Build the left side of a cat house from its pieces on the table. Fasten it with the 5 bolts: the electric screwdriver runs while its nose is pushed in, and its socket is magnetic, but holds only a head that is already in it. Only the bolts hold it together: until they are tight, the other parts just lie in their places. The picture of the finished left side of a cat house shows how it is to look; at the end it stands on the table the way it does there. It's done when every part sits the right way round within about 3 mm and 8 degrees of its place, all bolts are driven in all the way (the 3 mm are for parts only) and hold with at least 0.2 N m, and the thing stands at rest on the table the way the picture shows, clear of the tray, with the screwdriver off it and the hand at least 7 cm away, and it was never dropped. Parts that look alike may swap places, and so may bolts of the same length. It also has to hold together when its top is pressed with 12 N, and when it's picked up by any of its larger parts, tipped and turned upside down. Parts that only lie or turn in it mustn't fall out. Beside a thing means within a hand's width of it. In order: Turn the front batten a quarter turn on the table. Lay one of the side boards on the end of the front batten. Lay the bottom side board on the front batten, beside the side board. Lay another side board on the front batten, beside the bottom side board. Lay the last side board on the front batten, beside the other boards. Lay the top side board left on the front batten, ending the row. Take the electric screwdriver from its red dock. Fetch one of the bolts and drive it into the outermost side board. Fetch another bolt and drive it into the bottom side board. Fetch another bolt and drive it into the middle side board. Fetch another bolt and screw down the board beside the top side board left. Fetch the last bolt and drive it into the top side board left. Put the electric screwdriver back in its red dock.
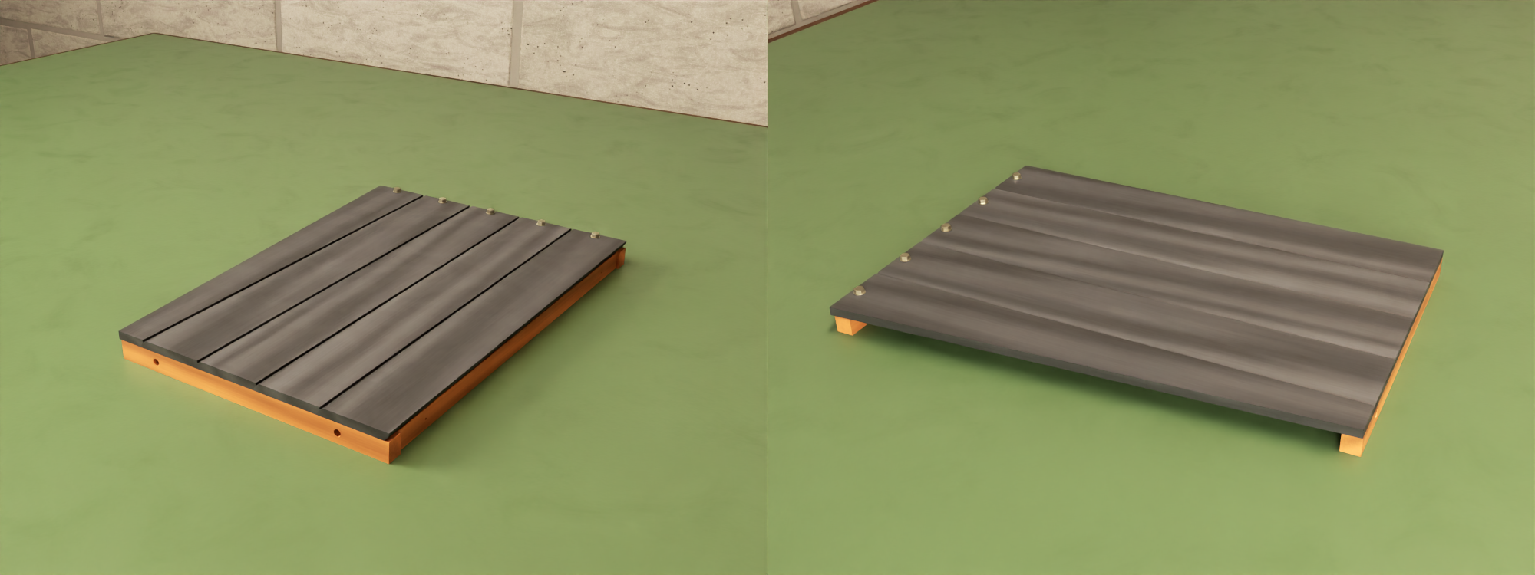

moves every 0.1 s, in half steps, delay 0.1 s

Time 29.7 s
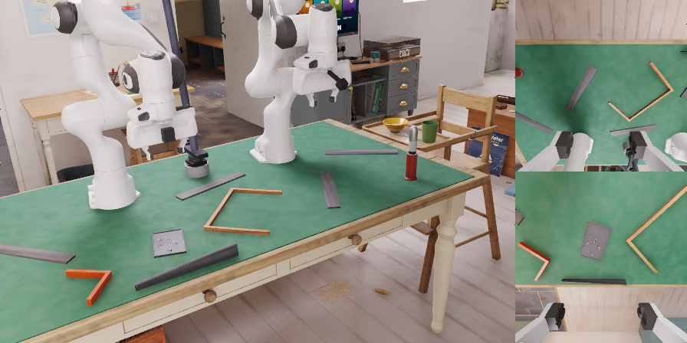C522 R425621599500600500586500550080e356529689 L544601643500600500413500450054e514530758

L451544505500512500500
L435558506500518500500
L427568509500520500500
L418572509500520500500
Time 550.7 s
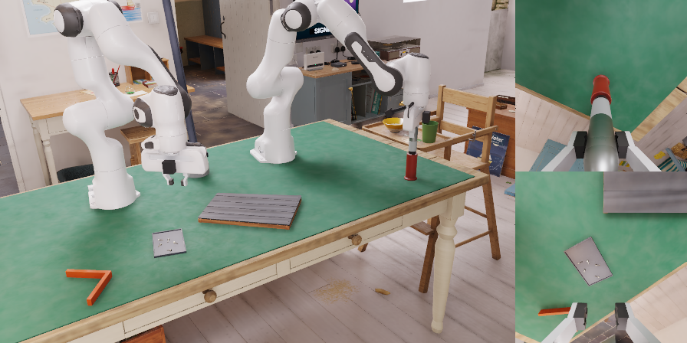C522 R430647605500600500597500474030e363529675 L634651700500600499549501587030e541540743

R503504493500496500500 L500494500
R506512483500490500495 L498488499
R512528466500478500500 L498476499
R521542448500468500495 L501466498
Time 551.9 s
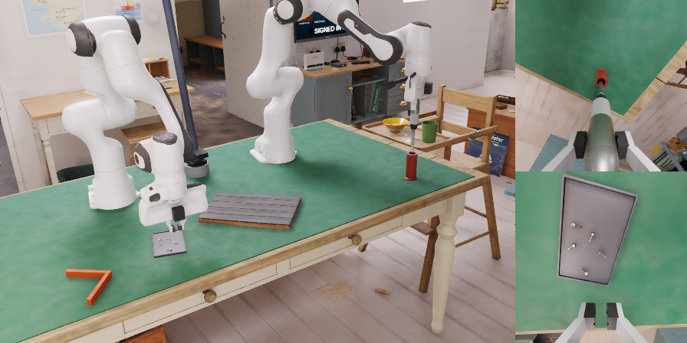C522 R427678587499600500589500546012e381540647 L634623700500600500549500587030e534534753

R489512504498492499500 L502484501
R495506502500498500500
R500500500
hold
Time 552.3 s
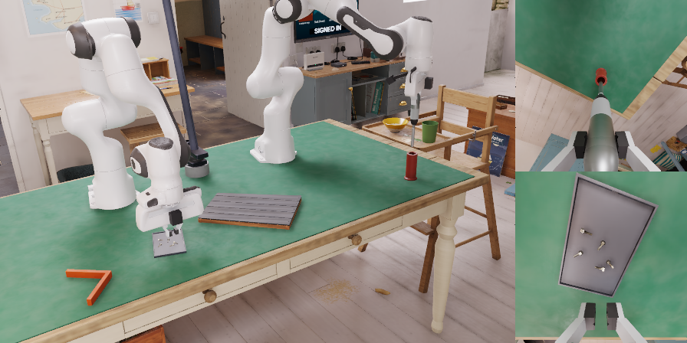C522 R425680588500600500586500551012e381541645 L634620700499600500549500587030e534534755

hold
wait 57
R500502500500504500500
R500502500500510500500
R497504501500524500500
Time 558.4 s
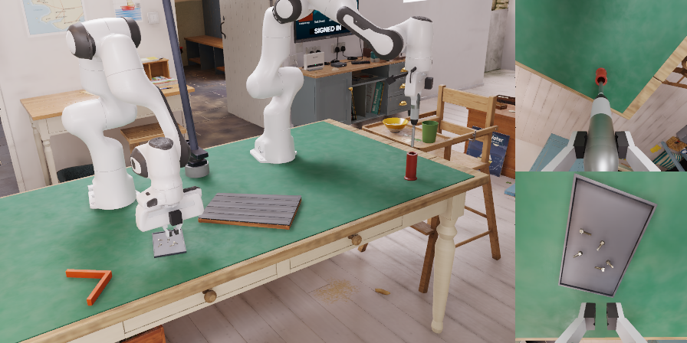C522 R425680588500600500588500548012e381541645 L634620700499600500549500587030e534534754

R496506503501540498500
R496510505503554499500
R495512506502560501500
R495512506500562500500
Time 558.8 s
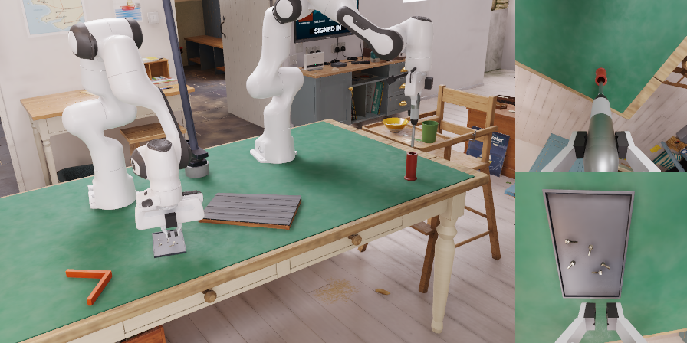C522 R424682589500600501598499518012e383542645 L634620700500600500549500587030e534534754

R493512505500564500500
R493512505502564501500
R493512505502564501500
R493512505499564502500
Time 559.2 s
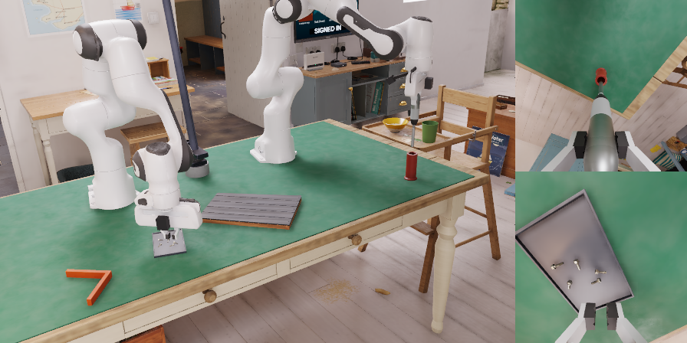C522 R423685590501600502596500471012e386543645 L634620700500600500549500587030e534534754

R496512505499564502500
R496512505499564502500
R494514504499564502500
R493514505499560502500
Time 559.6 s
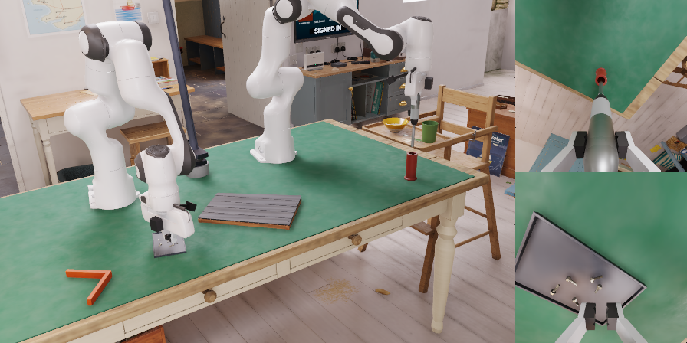C522 R422687591500600501570500429012e389544646 L634620700500600500549500587030e534534754

R494512504500558500500
R495508502500548500500
R495506502499532502500
R497504501499518502500
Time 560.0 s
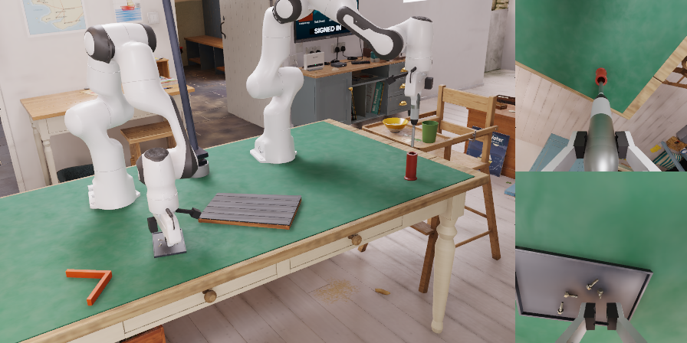C522 R421689592500600501538501407012e393545647 L634620700500600500549500587030e534534754

hold
R500500500
hold
hold
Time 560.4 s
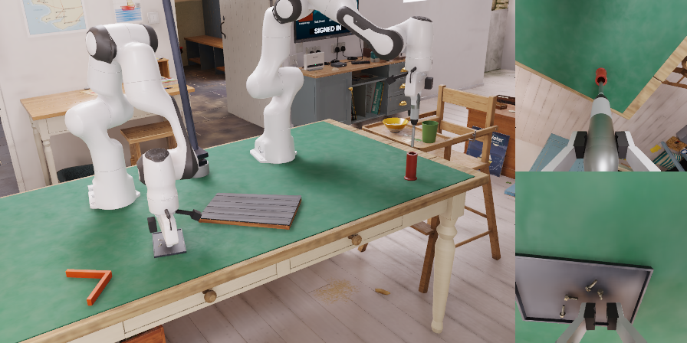C522 R420690592500600500533500405012e394546647 L634620700499600500549500587030e534534754

hold
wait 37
R500502500500498500500
R500506500500494500500
R498510499500494500500
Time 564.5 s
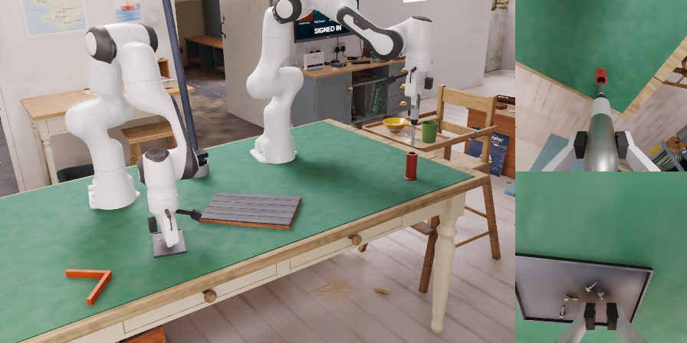C522 R420690592500600500534500406012e394546647 L634620700499600500549500587030e534534754

R498508499
R500506500
R500504500
R500504500
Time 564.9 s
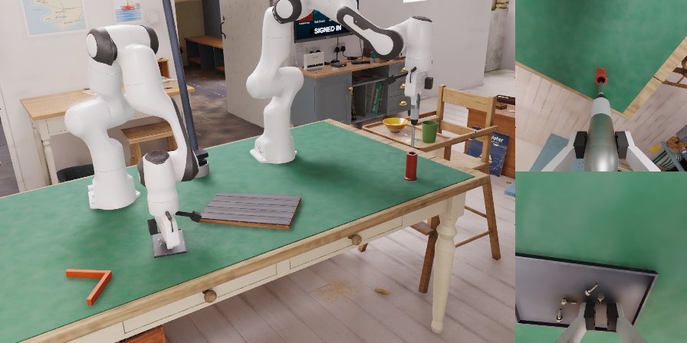C522 R420692592500600500536500407012e394547646 L634620700499600500549500587030e534534754

hold
R500502500
hold
hold
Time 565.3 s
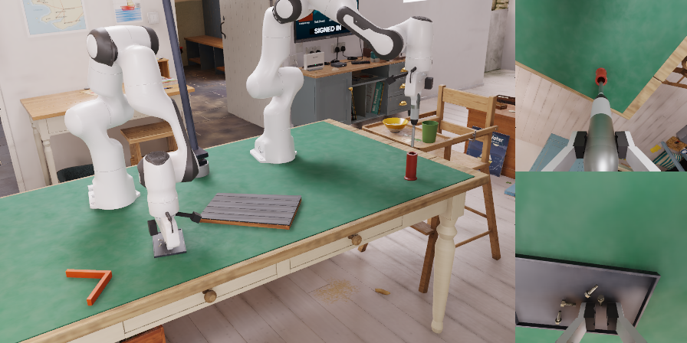C522 R420692592500600500536500407012e395547646 L634620700499600500549500587030e534534754

R500502500
hold
hold
R500500500
R500502500
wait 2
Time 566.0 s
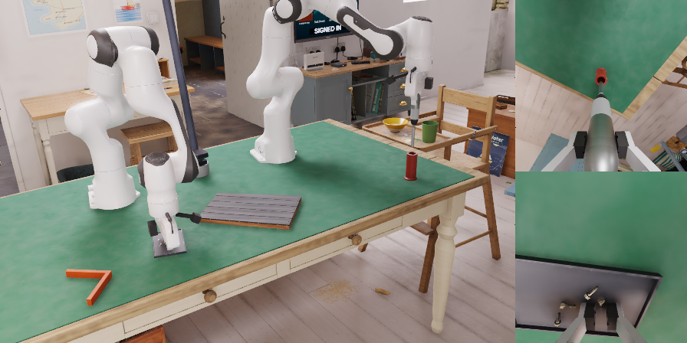C522 R420693592500600500536500407012e395548645 L634620700499600500549500587030e534534754

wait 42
R500500500
R500498500
hold
hold
R500500500500500500488
hold
hold
hold
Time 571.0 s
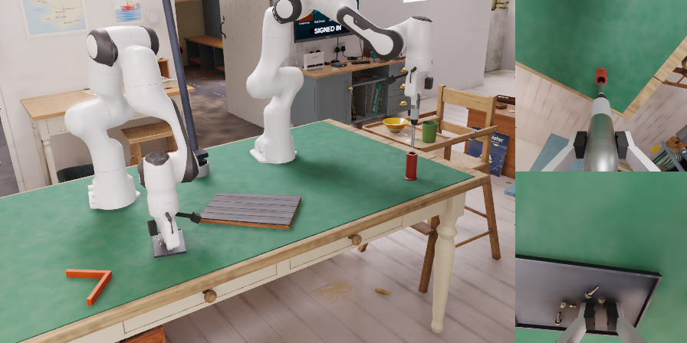C522 R420692592500600500536500407008e395547645 L634620700499600500549500587030e534534754

hold
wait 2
R500498500
R501492498
R501482498
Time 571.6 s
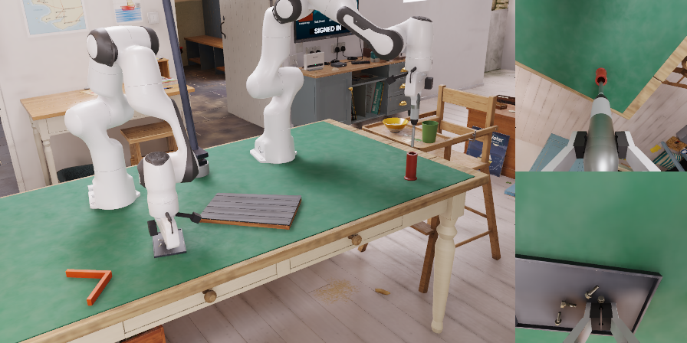C522 R420692592500600500536500407002e395547645 L634620700499600500549500587030e534534754

R500474500
R499474502
R501478503
R501486503
